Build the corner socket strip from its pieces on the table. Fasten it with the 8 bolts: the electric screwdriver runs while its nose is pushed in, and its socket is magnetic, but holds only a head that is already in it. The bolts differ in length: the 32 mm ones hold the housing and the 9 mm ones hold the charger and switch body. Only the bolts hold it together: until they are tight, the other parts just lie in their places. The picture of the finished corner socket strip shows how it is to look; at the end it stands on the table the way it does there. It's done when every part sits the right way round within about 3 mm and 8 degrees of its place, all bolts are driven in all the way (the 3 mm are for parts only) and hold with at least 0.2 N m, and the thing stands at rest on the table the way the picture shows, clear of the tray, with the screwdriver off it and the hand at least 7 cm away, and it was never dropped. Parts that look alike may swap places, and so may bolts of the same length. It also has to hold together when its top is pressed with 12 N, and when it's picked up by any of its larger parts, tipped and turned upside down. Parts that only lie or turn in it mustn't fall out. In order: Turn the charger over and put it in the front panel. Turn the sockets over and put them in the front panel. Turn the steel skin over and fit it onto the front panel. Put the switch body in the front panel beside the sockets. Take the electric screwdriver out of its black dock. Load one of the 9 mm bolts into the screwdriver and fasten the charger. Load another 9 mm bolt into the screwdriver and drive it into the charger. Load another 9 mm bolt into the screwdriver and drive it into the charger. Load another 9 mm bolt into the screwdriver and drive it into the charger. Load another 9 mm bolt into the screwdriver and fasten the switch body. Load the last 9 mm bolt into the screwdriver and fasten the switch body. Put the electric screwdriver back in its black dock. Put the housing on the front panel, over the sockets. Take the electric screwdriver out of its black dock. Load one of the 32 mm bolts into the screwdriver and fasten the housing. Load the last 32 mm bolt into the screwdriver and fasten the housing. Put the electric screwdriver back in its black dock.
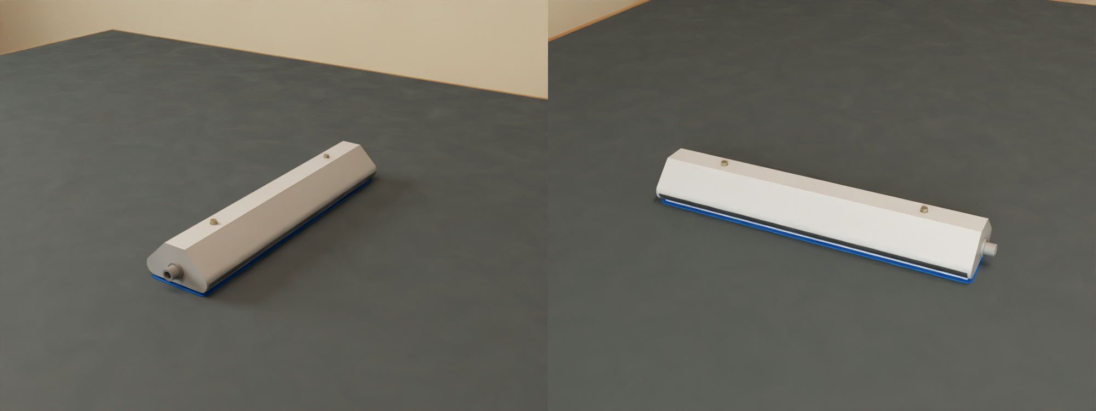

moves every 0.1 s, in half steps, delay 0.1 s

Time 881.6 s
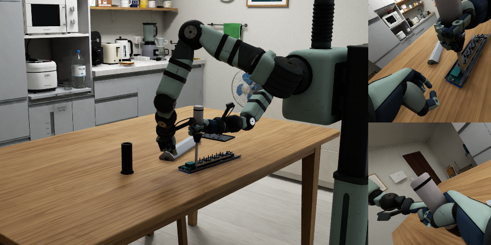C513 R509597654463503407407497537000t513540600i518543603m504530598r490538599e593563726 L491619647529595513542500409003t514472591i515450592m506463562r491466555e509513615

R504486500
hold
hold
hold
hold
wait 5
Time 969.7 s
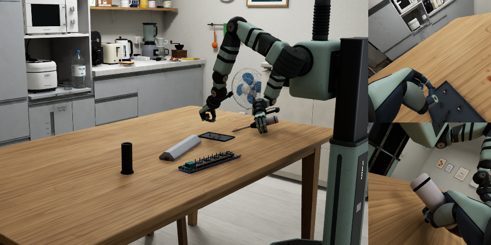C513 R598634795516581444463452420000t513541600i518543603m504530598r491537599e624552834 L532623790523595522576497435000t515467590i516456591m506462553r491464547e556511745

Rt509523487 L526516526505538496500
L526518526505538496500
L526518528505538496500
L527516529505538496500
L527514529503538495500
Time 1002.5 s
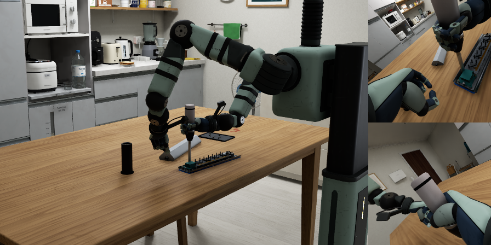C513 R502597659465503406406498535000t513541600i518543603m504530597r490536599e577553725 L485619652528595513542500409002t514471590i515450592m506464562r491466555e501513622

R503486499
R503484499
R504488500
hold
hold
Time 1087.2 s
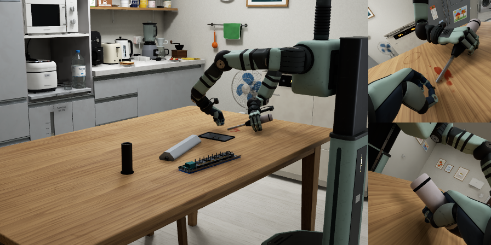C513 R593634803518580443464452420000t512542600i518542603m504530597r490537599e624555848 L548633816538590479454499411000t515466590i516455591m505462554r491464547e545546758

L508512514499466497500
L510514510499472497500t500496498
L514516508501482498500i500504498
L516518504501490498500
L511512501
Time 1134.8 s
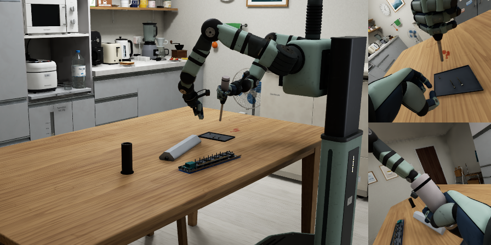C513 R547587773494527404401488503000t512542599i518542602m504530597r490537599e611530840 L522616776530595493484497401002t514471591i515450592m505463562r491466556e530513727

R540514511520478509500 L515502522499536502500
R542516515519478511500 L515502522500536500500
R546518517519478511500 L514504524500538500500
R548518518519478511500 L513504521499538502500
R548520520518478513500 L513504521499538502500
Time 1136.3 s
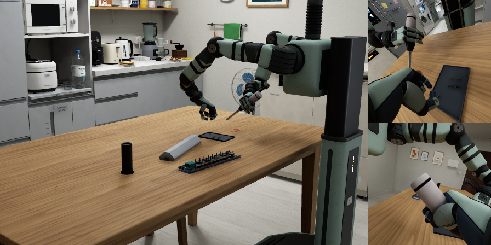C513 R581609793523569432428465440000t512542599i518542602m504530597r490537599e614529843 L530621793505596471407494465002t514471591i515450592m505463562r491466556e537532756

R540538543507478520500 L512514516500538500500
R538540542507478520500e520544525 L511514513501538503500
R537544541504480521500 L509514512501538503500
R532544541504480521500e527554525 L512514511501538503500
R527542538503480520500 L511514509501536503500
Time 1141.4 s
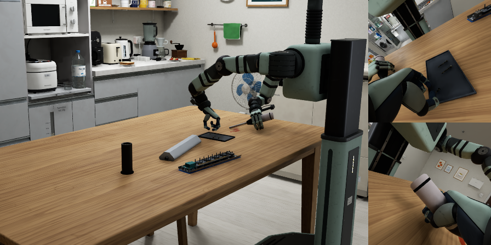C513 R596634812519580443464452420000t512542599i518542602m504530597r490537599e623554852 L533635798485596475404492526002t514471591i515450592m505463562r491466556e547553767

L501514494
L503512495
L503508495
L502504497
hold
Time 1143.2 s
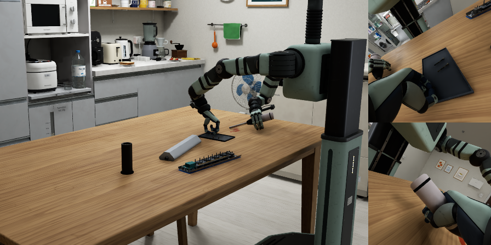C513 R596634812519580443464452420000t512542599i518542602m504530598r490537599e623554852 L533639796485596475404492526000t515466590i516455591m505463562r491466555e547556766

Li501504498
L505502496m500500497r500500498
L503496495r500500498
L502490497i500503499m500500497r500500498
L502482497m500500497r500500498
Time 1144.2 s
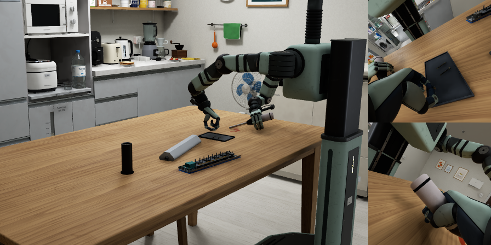C513 R596634812519580443464452420000t512542599i518542602m504530598r490537599e623554852 L533635796485596475404492526000t515466590i516456591m506463554r491465549e546551767

L502498497r500499499
hold
hold
hold
L502486497
L504468497
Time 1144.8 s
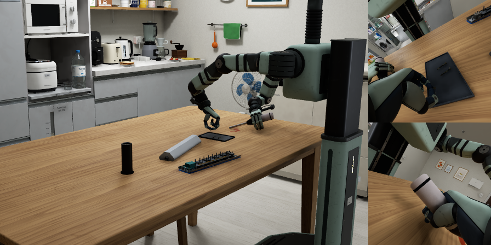C513 R596634812519580443464452420000t512542599i518542602m504530598r490537599e623554852 L533634796485596475404492526000t515466590i516456591m506462553r491464547e546550767

L507454504500496500500
L513450514500490500500
L516460520498480499500t500496499
L515478522497470498500
L514492524497466498500
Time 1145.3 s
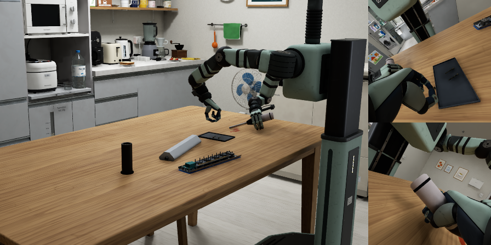C513 R596634812519580443464452420000t512542599i518542602m504530598r490537599e623554852 L534625799486596474403492521000t515466590i516456591m506462553r491464547e546543767

L512498523497464498500i501504498
L515502522497464498500
L514504524497464498500
L515508522497464498500
L513510521497464498500
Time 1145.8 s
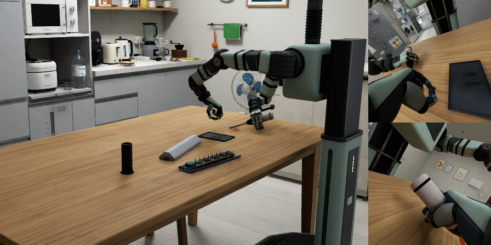C513 R596634812519580443464452420000t512542599i518542602m504530598r490537599e623554852 L538624806497595468401494490000t515466590i516455591m506462553r491464547e544546765

L513510521497464498500
L513510521497464496500
L513510519497464496500
L513510519499464497500
L513510519499464497500
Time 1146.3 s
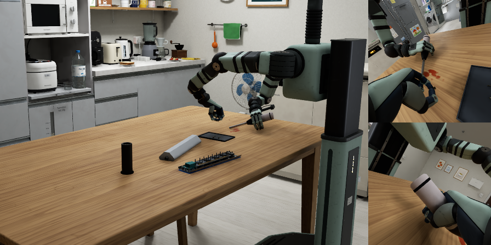C513 R596634812519580443464452420000t512542599i518542602m504530598r490537599e623554852 L542627813513593466411495455000t515466590i516455592m506462553r491464547e542549763

L514510519497464496500
L513512519497464496500
Rm500498498 L513512519500464496500
L513512519500464496500
L514512519500464496500t500497498
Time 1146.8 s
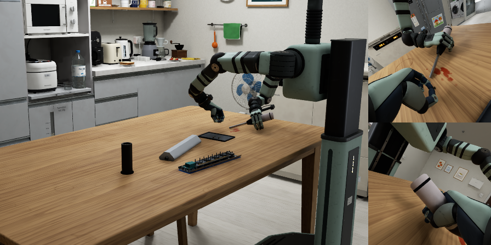C513 R596634812519580443464452420000t512542599i518542602m504530598r490537599e623554852 L545630819526592471430497428000t515466590i516455592m506462553r491464547e540549761

L515512518499464497500
Rm500499499 L516512516499464497500
L516512516500464496500
L514512517500464496500
L513512514502466497500
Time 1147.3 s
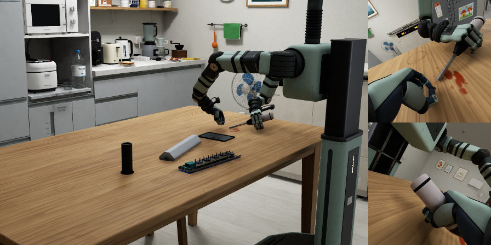C513 R596634812519580443464452420000t512542599i518542602m504530597r490537599e623554852 L549634824538590481457499409000t515466590i516456591m506462553r491464547e538548758

L514512512502470497500
L515514511501476498500
L518520505501486498500
L515514502
L509506500500498500500
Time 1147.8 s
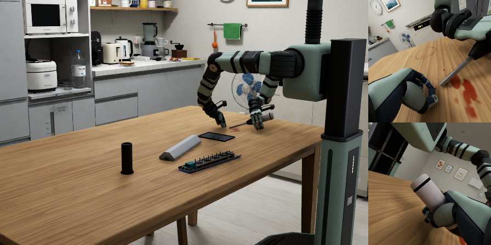C513 R596634812519580443464452420000t512542599i518542602m504530597r490537599e623554852 L552638828544589491480500402000t515466590i516456591m506462553r491464547e538549757

hold
L502496497
hold
hold
Rm500499500 L501500498
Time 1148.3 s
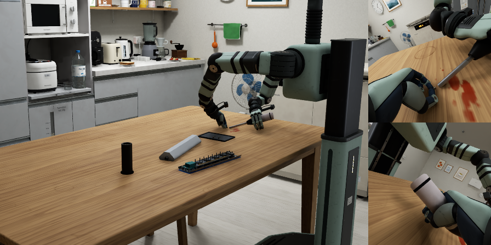C513 R596634812519580443464452420000t512542599i518542602m504530597r490537599e623554852 L554639828544589491481500402000t515466590i516456591m506462553r491464547e538549757

L501502498
L501504498
Rm500498499 Li501504497
L501502498
Lt500497499
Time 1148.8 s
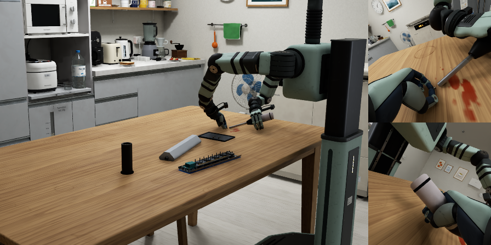C513 R596634812519580443464452420000t512542599i518542602m504530598r490537599e623554852 L554640828544589491481500402000t515466590i517456591m506462553r491464547e538550758

hold
hold
hold
hold
hold
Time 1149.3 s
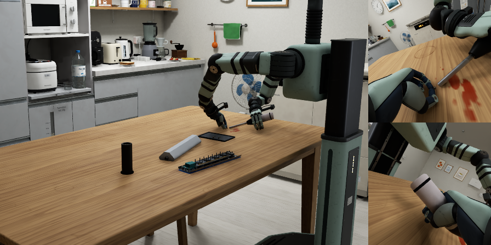C513 R596634812519580443464452420000t512542599i518542602m504530598r490537599e623554852 L554640829544589491481500402000t515466590i517456591m506462553r491464547e538550758

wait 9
R498496499
R494498499
R492498498 L501502498
R491498500
R490496501
R490498501
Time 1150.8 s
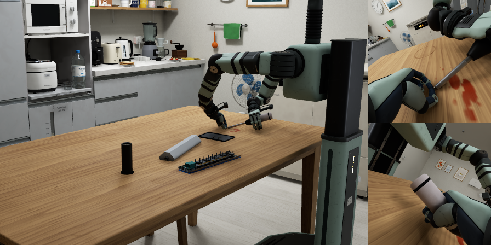C513 R594634812519580443464452420000t512542599i518542602m504530598r490537599e623555851 L553640829544589491481500402000t515466590i517456591m506462553r491464547e538550758

R490498501
R487498502 L503504499
R486498501
R483498502 L504504497i500503498
R485498503
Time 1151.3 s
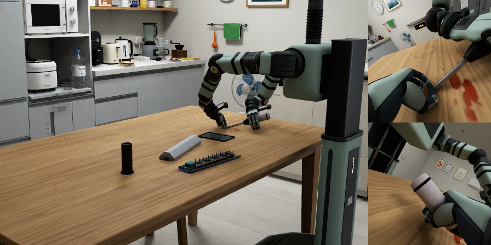C513 R592634813519580443464452420000t512542599i518542602m504530598r490536599e624557851 L553640829544589492482500402000t515467590i517456591m506462553r491464547e538550758

R487498502 Lt501497499i500504498
hold
R494496499 Lt501498500
Lm500500501r500500501
hold
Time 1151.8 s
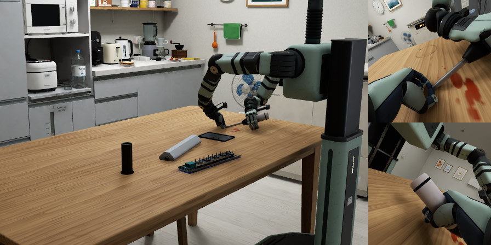C513 R590634813518580443464452420000t512542599i518542602m504530598r490536599e624558851 L552640829544590492482500402000t514466589i516455591m506462553r491464547e538550758

hold
hold
hold
hold
Lt501499500i500503499
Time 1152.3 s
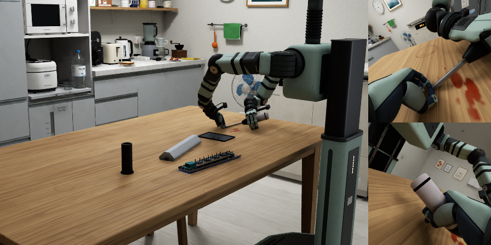C513 R590634813518580443464452420000t512542599i518542602m504530598r490536599e624558851 L552640829544590492482500402000t514466589i516455591m506462554r491464548e538550758

R497494498 Lt500499500i500501500
Lt500501500i500499500
R498496499
Lt500502500i500498500
hold
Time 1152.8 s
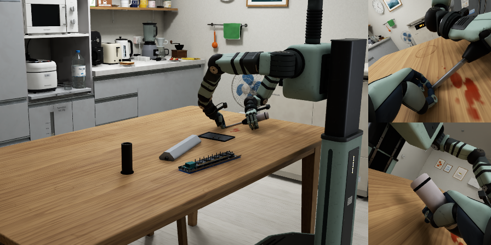C513 R590634813519580443464452420000t512542599i518542602m504530598r490536599e624557851 L552640829544589492482500402000t514466589i516454591m506462554r491464548e538550758

R497496496 Lt500503501
Li500498501
R502496497 Lt501504502
R506496497 Li500498501
R512496495
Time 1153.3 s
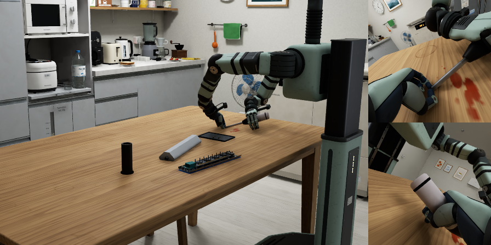C513 R591634813519580443464452420000t512542599i518542602m504530598r490536599e624557851 L552640829544589492482500402000t514467588i516453590m506462554r491464548e538550758

R515496494 Lt502504502
R518496492 Li500499501
R521496491 L505502496t501503502
R519498495 Lt500502502i500499502
R511498497
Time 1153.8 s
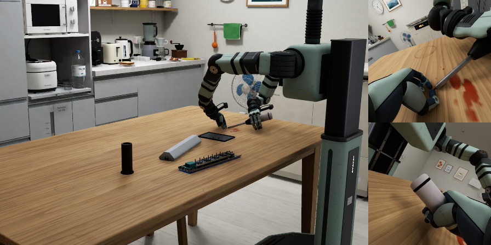C513 R595634812519580443464452420000t512542599i518542602m504530598r490536599e623554851 L553640829544589492481500402000t516469589i516452591m506462554r491464548e538550758

hold
R501496498 Lt499501501
Lt499500501
Li500498501
Lt499500501
hold
Lt498500501
Li499499500
Lt498500500
Rm500498498
hold
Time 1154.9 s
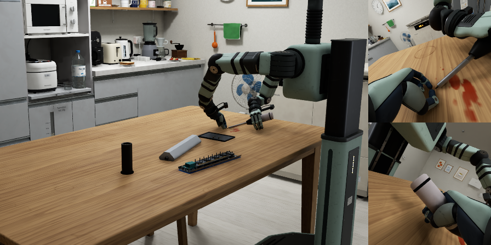C513 R596634812519580443464452420000t512542599i518542602m504530598r490536599e623554851 L554640829544589492481500402000t514469590i516451591m506462554r491464548e538550758

hold
Li500500501
Lt499499500
Rm500499499 Li500501500
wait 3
Li501501500
hold
hold
Lt499499500
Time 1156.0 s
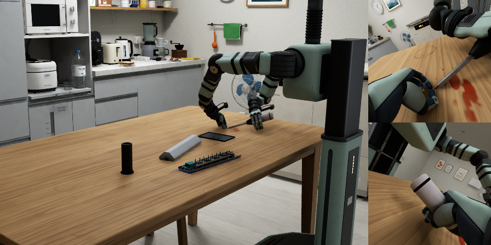C513 R596634812519580443464452420000t512542599i518542602m504530597r490536599e623554851 L554640829544589492481500402000t514469589i516453591m506462554r491464548e538550758

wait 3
Rm500499500
Li499499500
R501486498 L498498499t499499501
R502468497m500498499 L493490501
R496450486500504496500 L487478499
R486438472501514487500 L484464496502498501500t501500500m500501502r500501502
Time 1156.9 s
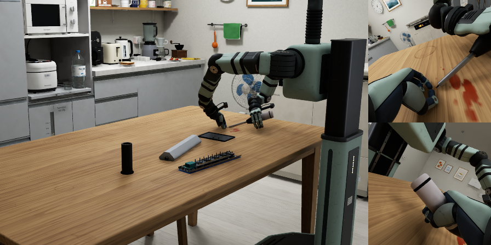C513 R596632812520580443464452420000t512542599i518542602m504530597r490536599e623551851 L553640829544589491481500402000t514468590i516452591m506462554r491464548e538550758

R476432457500522479500 L483456490502494501500t501501500m500501504r500501504
R468430450498524476500 L478448486501490503500t501502500i500499500m500501506r500501505
R462430449496524475500 L477442480501488503500r500501504
R458432451493526475500 L479438477501488503500m500500504r500501503
R457434453493526475500 L480440470500486504500r500501502
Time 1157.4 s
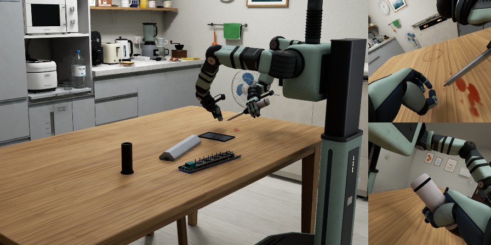C513 R589614801523575438442459429000t512542599i518542602m504530597r490536599e620533848 L547628827543590495488500401000t514469590i515451591m506463560r491465553e535539753

R456436455490526476500 L482442467500486504500
R451438456489526478500 L483446461501486503500r500500501
R447444459488526480500 L480452454499486502500
R445448460486526481500 L478460449498486503500
R444450461484528480500 L476466445500486504500e490466444
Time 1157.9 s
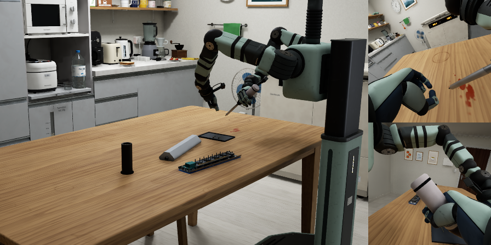C513 R576598789523563426419469449000t512542599i518542602m504530597r490536599e620523845 L542613818541591501501500400000t514469590i516451591m506463562r491466555e533522742

R443454466483528481500 L476476441501486503500t500502500i499499500
R444458469484526484500 L475482438501486503500
R446464474481526485500 L473492437498486503500i500499500
R448466478480528487500 L474498440498488503500
R451472482480528487500 L473502441498488503500
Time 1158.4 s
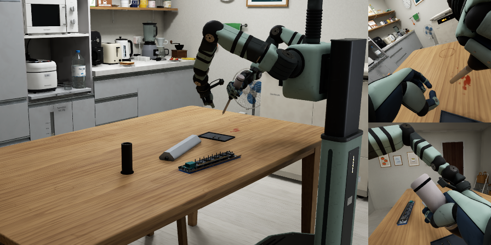C513 R560586779513546412406479475000t512542599i518542602m504530597r490536599e618522843 L535608802538592506514500401002t514471590i515450591m506463562r491466555e531514726

R452474482479526488500 L474502440500486504500
R453476485478526490500 L474502440500486504500
R456476489477528492500 L474502440498486503500
R458480493476528493500 L474502440498486503500
R463482496475526495500 L473500437498486503500
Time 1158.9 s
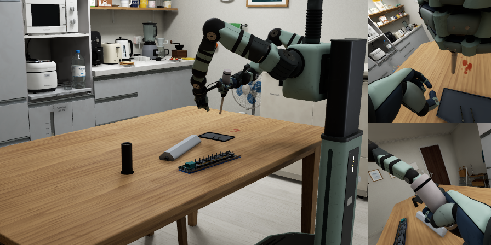C513 R546579775495527404401488502000t512542599i518542602m504530597r490536599e616526842 L527609786534594510526500404002t514471590i515450591m506463562r491466555e531512712

R467486498477526496500 L475500438498486503500
R471490498476528498500 L475500442498488503500
R478494499477526501500 L477498451499490502500
R483498502478524502500 L481498460499490502500
R488510500484518500500 L486500467499492502500
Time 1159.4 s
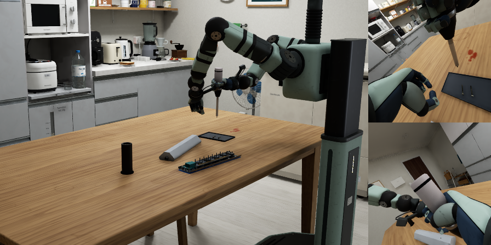C513 R536576774474507404403494525000t512542599i518542602m504530597r490536599e614535843 L520609772530595512537500407002t514471590i515450591m506463562r491466555e532511699

R494522494 L491498475499494502500
R498522495 L495498484499496502500
R501510498502502501500
R503500499
hold
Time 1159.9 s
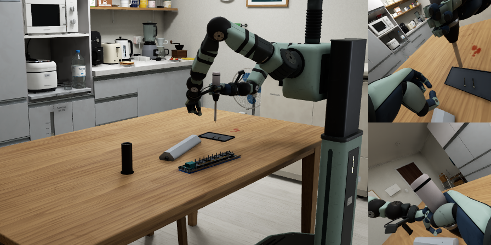C513 R533580773464497407407497536000t512542599i518542602m504530597r490536599e612543842 L516610765528595513542500409002t514471590i515450591m506463562r491466555e534511694

L503498499
hold
B497503500
B490510501
B481519502
